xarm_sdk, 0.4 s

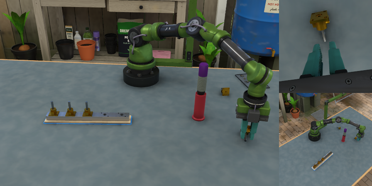R 438 402 39, -1 0 -100, 11 99 0, 17. Camera 1293 145 668, -86 -10 -50, -11 99 -1
arm.set_servo_cartesian([437.7, 402.1, 38.6, -179.9, -0.3, 173.6])
arm.set_gripper_position(158)

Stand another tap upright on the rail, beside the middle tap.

arm.set_servo_cartesian([437.2, 403.2, 37.6, -180.1, -0.3, 173.6])
